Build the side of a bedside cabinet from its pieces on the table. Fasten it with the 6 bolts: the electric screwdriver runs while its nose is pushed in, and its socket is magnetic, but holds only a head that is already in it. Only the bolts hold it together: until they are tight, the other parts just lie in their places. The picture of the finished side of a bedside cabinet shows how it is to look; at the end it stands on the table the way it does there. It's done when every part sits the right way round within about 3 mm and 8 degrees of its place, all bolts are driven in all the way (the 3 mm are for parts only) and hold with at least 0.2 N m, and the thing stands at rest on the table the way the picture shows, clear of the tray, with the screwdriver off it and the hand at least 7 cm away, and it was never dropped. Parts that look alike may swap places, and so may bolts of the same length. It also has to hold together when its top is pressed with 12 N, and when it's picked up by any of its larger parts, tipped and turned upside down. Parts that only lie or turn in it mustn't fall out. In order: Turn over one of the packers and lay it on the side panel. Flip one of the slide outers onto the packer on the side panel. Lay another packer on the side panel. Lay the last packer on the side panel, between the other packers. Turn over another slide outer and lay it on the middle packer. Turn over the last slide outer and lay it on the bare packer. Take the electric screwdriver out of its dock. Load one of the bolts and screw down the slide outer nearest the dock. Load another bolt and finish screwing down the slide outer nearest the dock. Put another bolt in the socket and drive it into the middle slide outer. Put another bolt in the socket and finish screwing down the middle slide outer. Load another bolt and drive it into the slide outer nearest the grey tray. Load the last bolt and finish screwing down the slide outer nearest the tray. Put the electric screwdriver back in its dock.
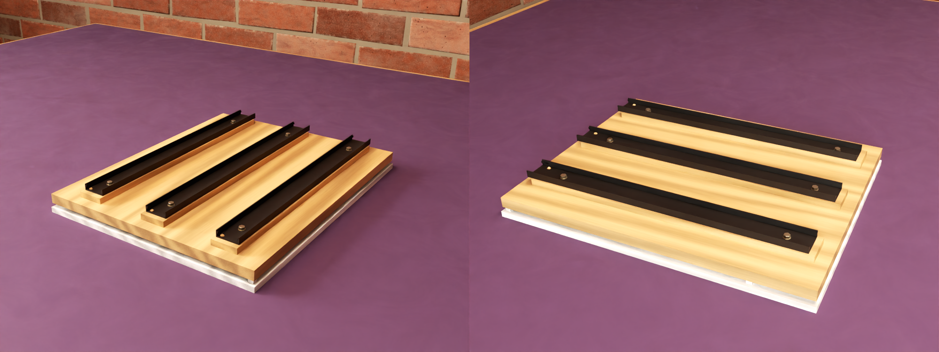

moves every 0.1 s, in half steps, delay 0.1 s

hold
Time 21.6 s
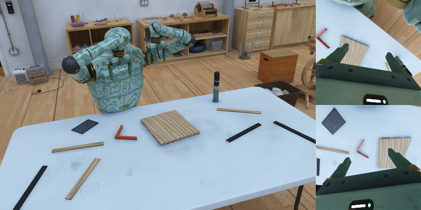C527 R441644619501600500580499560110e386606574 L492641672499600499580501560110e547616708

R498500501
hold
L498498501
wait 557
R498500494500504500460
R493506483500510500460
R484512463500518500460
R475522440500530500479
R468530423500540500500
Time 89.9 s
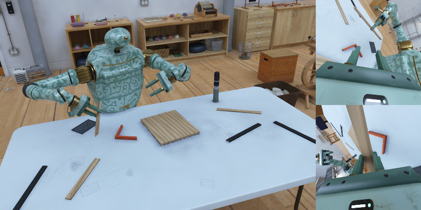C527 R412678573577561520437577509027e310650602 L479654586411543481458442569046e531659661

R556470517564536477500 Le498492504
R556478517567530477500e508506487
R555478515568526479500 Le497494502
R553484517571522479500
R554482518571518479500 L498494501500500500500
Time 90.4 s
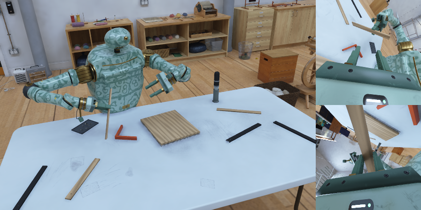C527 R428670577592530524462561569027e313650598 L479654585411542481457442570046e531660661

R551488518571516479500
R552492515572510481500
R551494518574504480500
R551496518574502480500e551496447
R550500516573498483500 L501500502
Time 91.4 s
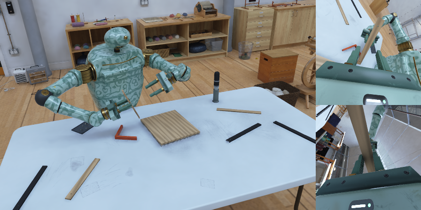C527 R455666585591463521462453580027e340650573 L479654585411542481457442569046e530659662

R516502506524494493500
R506500505510496498500
hold
R498500501500500500500
hold
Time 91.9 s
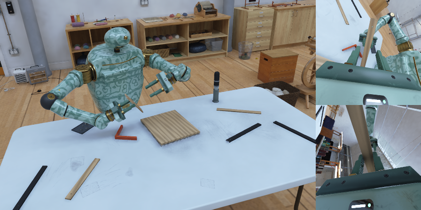C527 R458667586588456518457442570027e348654570 L479654585411542481457442569046e530660661

hold
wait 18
L493506505
L486516508
L473530514
L462542522
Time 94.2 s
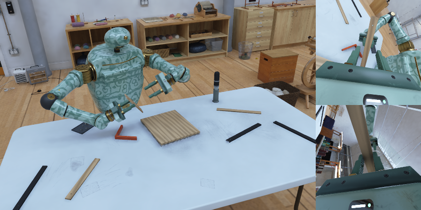C527 R458667586588456518457442570027e348654570 L477656586411542481457442569046e530661662

L456550524
L453556523
L452552519
L455544512
L460530506
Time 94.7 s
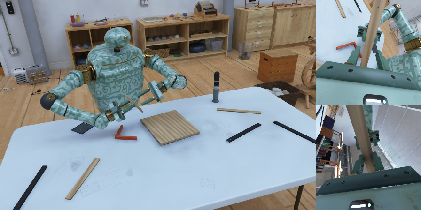C527 R458667586588456518457442570027e348654570 L465670591411542481457442569046e529674666

L468518500
L479510498
L487504499
L493502500499500498500
L498500501
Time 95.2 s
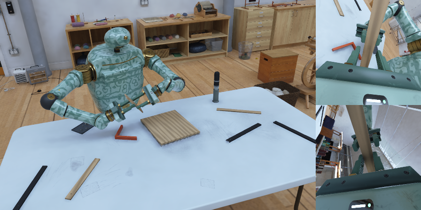C527 R458667586588456518457442570027e348654570 L459674591411542481457442569046e526678666

hold
hold
hold
L498498501500500500460
L498498501500500500460
L500498500500500500468
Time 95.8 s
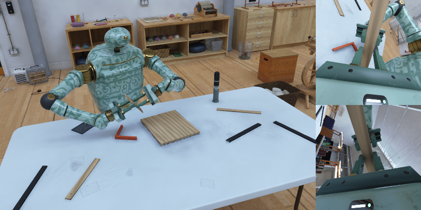C527 R458667586588456518457442570027e348654570 L459674591412543481457443570027e526678666

hold
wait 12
R501500502500500500519
hold
hold
hold
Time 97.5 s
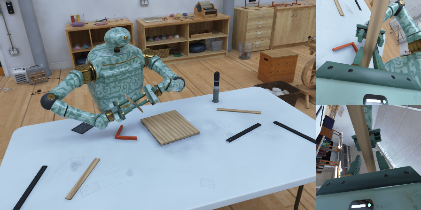C527 R458667586588456518457442569046e348654570 L459674591412543481457443570027e526678666

R496498501 L500500503
R487502499
R475510496
R460518492
R443526489
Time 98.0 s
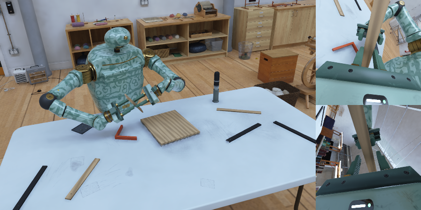C527 R454668585588456518457442570046e346654571 L459674591412543481457442570027e526678666

R431532485
R435528487
R450522491
R469512495
R487504499
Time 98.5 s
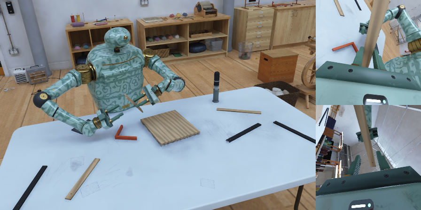C527 R439676582588456518457442570046e335654577 L459674591412543481457443570027e526678666

hold
hold
hold
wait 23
L512502504507498495500
L530506508516492489500
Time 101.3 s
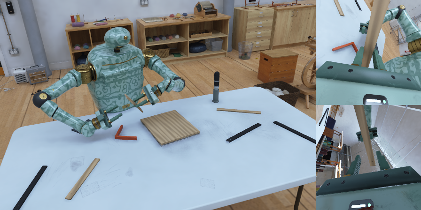C527 R438676582588456518457442570046e335654577 L459674591412543481457442569027e526678666

L555514515530484477500
L580522524541476464500
L601528532548468457500
L610530535548464454500
L614534537546460453500
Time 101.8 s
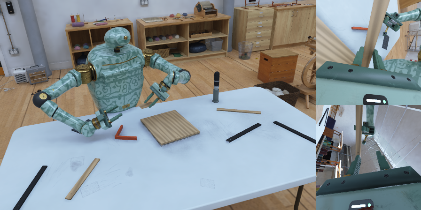C527 R438676582588456518457442570046e335654577 L479680597432572483428440536027e535666670

L612538538542456451500e528446527
L610540538536452450500
L607542537532452451500
L605544534526452453500
L599544530521454453500
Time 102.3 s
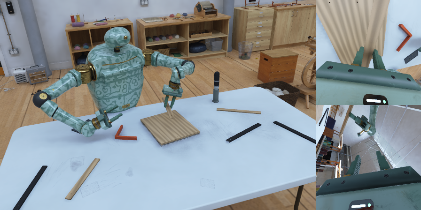C527 R438676582588456518457442570046e335654577 L509691607475597492405474482027e543652678

L580534524515462462500
L556524517510474473500
L529512509506486484500
L510504503
hold
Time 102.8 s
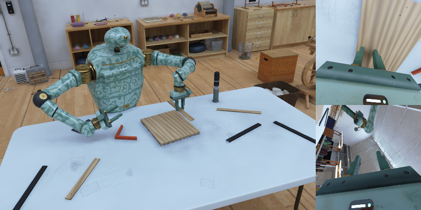C527 R438676582588456518457442569046e335654577 L524698612501600500410501456027e545648681

hold
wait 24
L500506503
L501520502
L501542502
L497562502499500498500
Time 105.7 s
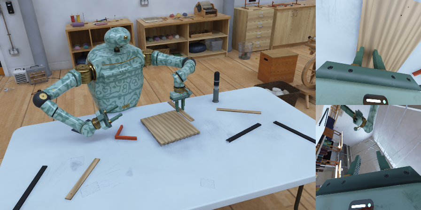C527 R438676582588456518457442570046e335654577 L525700612501600500410501457027e545649681

L497566502
L498554501
L498538501500500500500
L500522503
L501510502
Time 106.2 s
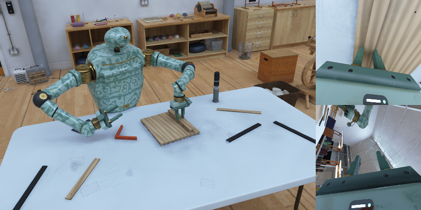C527 R438676582588456518457442569046e335654577 L524715612502600500410502457027e544658681

hold
hold
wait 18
L498500501
L498504501
L498506501
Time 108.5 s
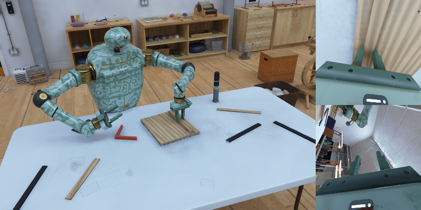C527 R438676582588456518457442570046e335654577 L524717612502600500410502457027e544658681

L498506501
L498506501
L499506498
L500506500
L500506500
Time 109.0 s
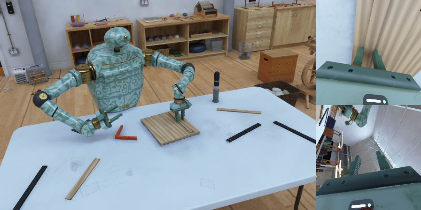C527 R438676582588456518457442570046e335654577 L524718612502600500410502457027e544659681

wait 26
L500504500
L500500500500502500517
hold
hold
hold
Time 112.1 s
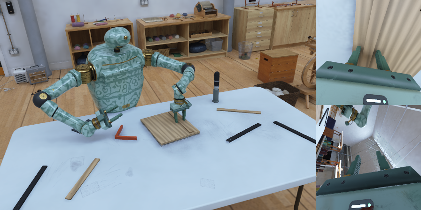C527 R438676582588456518457442570046e335654577 L524718612502600500410501457044e544659681

L501498502
L501492502
L498484501
L498468501
L501450502
L501434502
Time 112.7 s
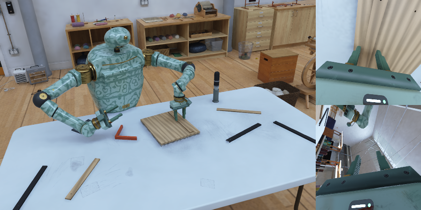C527 R438676582588456518457442570046e335654577 L524713612502600499410501457044e544657681

L500424500e504464495
L500434500
L499454498
L500476500
L498492501
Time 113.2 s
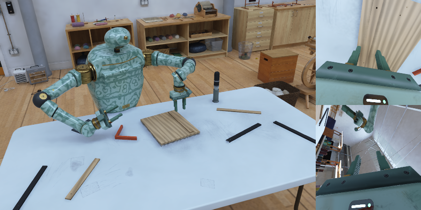C527 R438676582588456518457442569046e334654577 L524697612502600499410501457044e545649681

hold
hold
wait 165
R496498498498500501503
R488500489490506507500
R475500478479512512496
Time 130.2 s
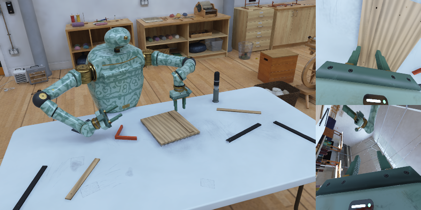C527 R437676581589457518458443570049e334654578 L524697612502600500410501457044e545648681

R459498463466520521500
R444498449455526529500
R434500437446526535500
R429504430442524539500
R430508427440520540500
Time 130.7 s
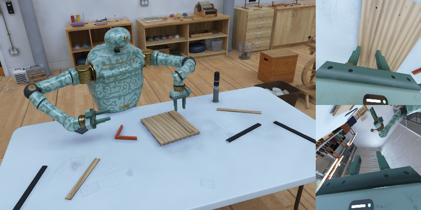C527 R424676569599486510486469594045e318648591 L524697612502600500410501457044e545648681

R428510428439516542500
R428510428441510544500
R428510428440506547500
R426512430441500549500
R425514431445496551500
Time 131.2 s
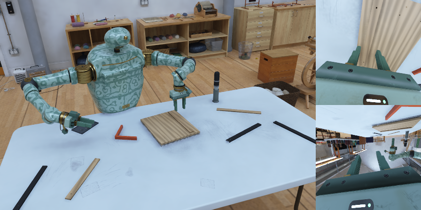C527 R405680549596529495498524597045e309644605 L524697612502600500410501457044e545648681

R423516432446492552500
R423516432447486554500
R423520432451482556500e509498484
R421524433455478558500
R420524431458474559500
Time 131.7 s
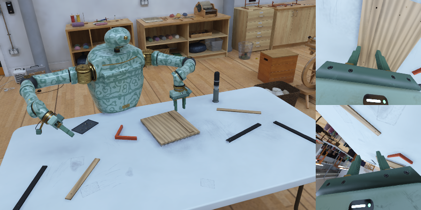C527 R383685530573566481466559574045e309640604 L524697612502600500410501457044e545648681

R420524434464472560500
R418524435468468562500
R418524435472466564500
R421526436477464565500
R423526439482462564500
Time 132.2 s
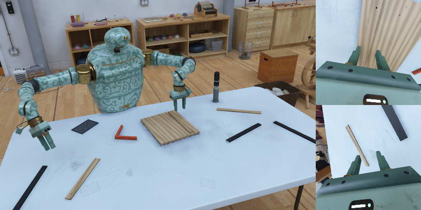C527 R360691511535589471419545539045e314641596 L524697612502600500410501457044e545648681

R426526440486462561500
R432524445490466556500
R449518458494474543500
R469510473496482529500 L501498502
R486506488499492516500
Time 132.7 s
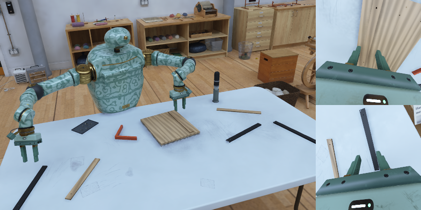C527 R341696496500594467400503509045e323646585 L524697612502600500410501457044e545648681

hold
hold
hold
hold
hold
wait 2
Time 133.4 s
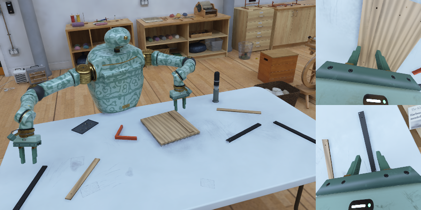C527 R340697495497594467400499507045e325647584 L525697612502600500410501457044e545648681

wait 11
R498510501
R498524501
R498546501
R500566497502498499500
R500576497e511512492
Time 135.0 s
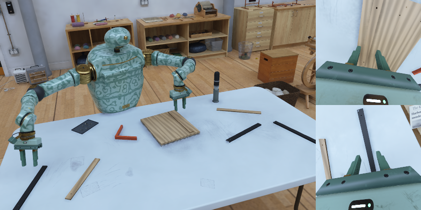C527 R340703495497594467400499507045e325648584 L525697612502600500410501457044e545648681

R499576498
R498562501
R500550503
R498532501
R500516500
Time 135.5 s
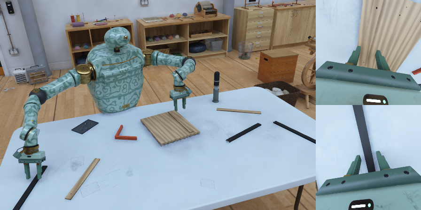C527 R340721495497595467400499506045e328652582 L525697612502600500410501457044e545648681

R500506500
hold
hold
R500498500500500500460
R500498500500500500460
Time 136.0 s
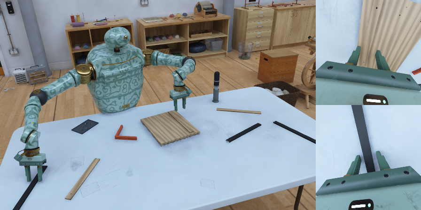C527 R340724495497594467400499506045e329653581 L525697612502600500410501457044e545648681

R500498500500500500460
R498498501500500500490
R498498501500500500490
R500498503500500500490
hold
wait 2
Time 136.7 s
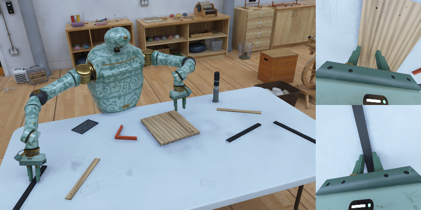C527 R340724495497595467400499506024e329653581 L525697612502600500410501457044e545648681

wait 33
R498494501 L493494497500502503503
R498482501 L483482490497506510500
R501466502 L468464479493514522500
R506448505500502497500 L450448467490524534496
R519438513505508489500 L437434459485530545500
R536438524509514479500 L429426454480534548500
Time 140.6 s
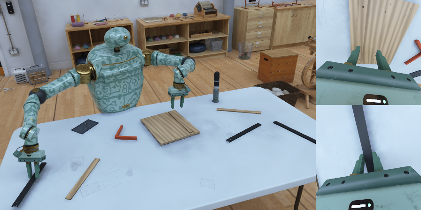C527 R341717495498595468400500507024e327651582 L518690607486599496407486467043e544647678

R555440537513520469500 L426424450477534550500
R568440548517528461500 L426426450472532551500
R575442555522530458500 L426430450468530552500
R580442559525530458500 L426434450463530552500
R583444559527530459500 L430438449462526551500
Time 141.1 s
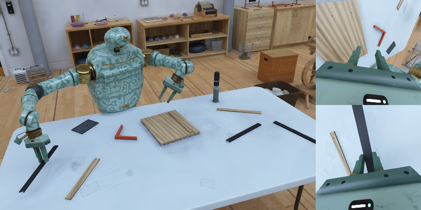C527 R356701506520596478408525529024e323646586 L498671594441580487419441504043e538649669

R584446561532530458500 L435442453463522548500e462540460
R584446564535530459500 L445452460467516540500
R585448562537528459500 L460468472476510529500
R586450564541526461500 L475480486485506518500
R586454567545526463500
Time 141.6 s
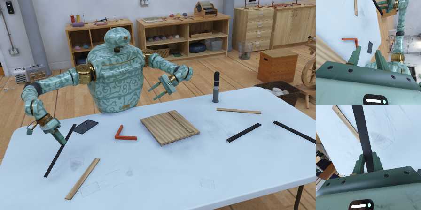C527 R379687522550587495434542562024e320644589 L483657582413547482450422538043e529657659

R587460568548526464500
R585464570549524466500
R584466571553522468500
R585468570556520468500
R589472567558516471500
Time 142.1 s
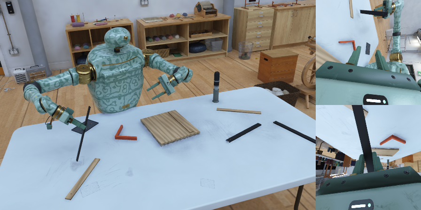C527 R402676540575565515462523590024e319643590 L482656581412543482453422541043e528658659

R590476566559512473500
R590478566562510474500
R588480566563508475500
R589484567563504478500e528520473
R590490566564500480500
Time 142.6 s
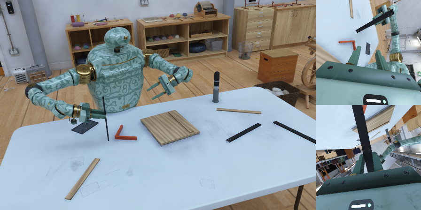C527 R426669557589531533474478594024e322647586 L482656581412543481453422541043e528658659

R589494565565496481500
R585502565566492483500
R579504564563488485500
R575506562558486486500
R564506550549488490500
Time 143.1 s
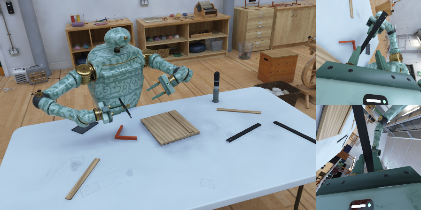C527 R449667574589493545462434565024e335658578 L482656581412543481453422540043e528658659

R543504533536490492500
R524502520521494495500
hold
hold
hold
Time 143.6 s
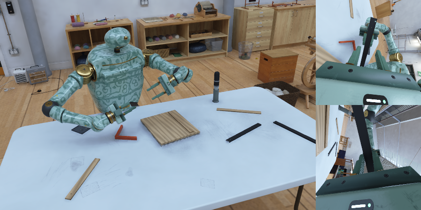C527 R459668582584474547453422542024e345668575 L482656581412543481453422541043e528658659

hold
hold
R498498501502500499500
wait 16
L493504505
L484510511
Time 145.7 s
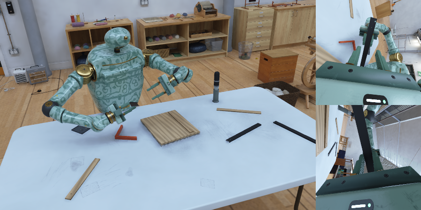C527 R459668581584474547453422541024e345668575 L482656581412543481453422541043e528658659

L469522519
L457536525498500501500
L450544530
L447546532
L450542526
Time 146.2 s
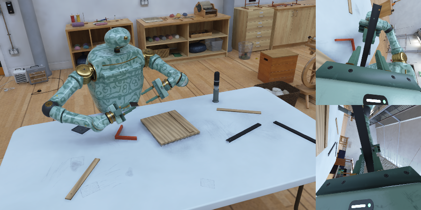C527 R459668581584474547453422541024e345668575 L471665587412543481453422541043e529668663

L452536514
L457526505
L466518500
L477510499499500498500
L486504500
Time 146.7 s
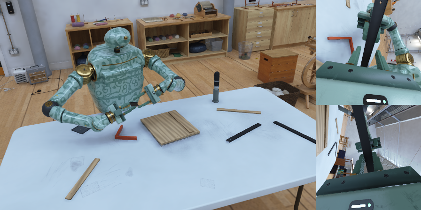C527 R459668581584474547453422541024e345668575 L460673589412543481453422541043e526676665

hold
hold
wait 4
L499500498
L499500496500500500460
L499500498500500500460
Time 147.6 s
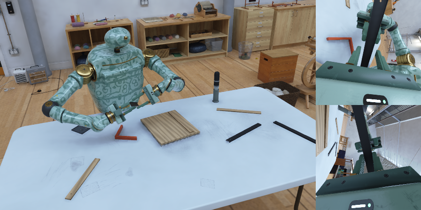C527 R459668582584474547453422541024e345668575 L459673589412543481453422541043e525677664

L500500500500500500475
hold
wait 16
R500498503500500500519
hold
hold
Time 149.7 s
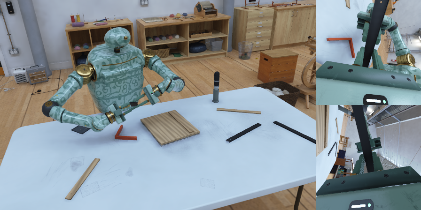C527 R459668582584474547453422541033e345668575 L459674589412543481453422541024e525677664

hold
hold
R496500498
R490502492
R475506486
R458510478
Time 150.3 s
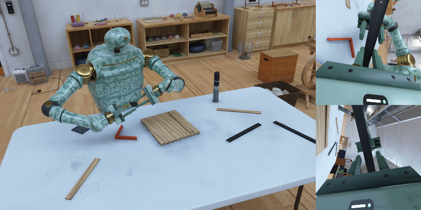C527 R458669580584474547453422541043e344667575 L459674589412543481453422541024e525677664

R441516471
R430522463
R437518466
R456510475
R475504486
